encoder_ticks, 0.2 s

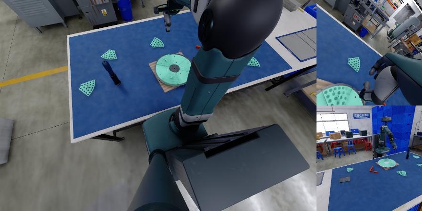R joints 12 4 107 33 0, 572 -94 272, 0 0 -100, 98 -21 0, 11, tips 17 29 106, 18 65 107, 6 44 74. Torso joints 510. Base. Camera -7 155 676, 34 -12 -93, -33 -95 0
2186,2092,3261,2418,2044,11,17,29,106,18,65,107,6,44,74,510,0,0,2048

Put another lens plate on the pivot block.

2186,2096,3260,2416,2044,11,17,28,106,17,65,107,6,44,74,510,0,0,2048
